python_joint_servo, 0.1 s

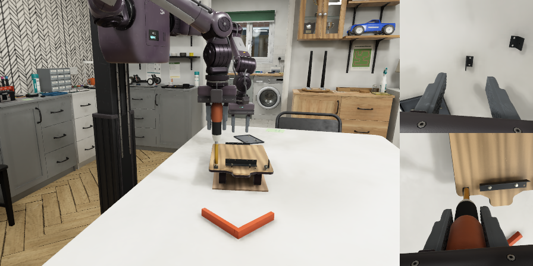R joints 106 44 -127 99 -62 7 -145, 486 -245 202, 1 1 -100, 95 31 1, 34. L joints 83 37 -117 96 -59 -8 -100, 442 181 92, 0 0 -100, -92 -39 0, 50. Torso joints 821. Base. Camera 778 -1045 395, -39 89 -25, 92 40 1
right.servo_j([1.851, 0.773, -2.217, 1.733, -1.085, 0.125, -2.531])
right.gripper.move(0.034)
left.servo_j([1.457, 0.652, -2.050, 1.671, -1.031, -0.145, -1.744])
left.gripper.move(0.050)
torso.move(0.821)
base.move(0.000, 0.000, 0.000)

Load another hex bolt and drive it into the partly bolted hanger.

right.servo_j([1.842, 0.764, -2.221, 1.722, -1.083, 0.127, -2.533])
right.gripper.move(0.000)
left.servo_j([1.457, 0.651, -2.050, 1.670, -1.032, -0.144, -1.744])
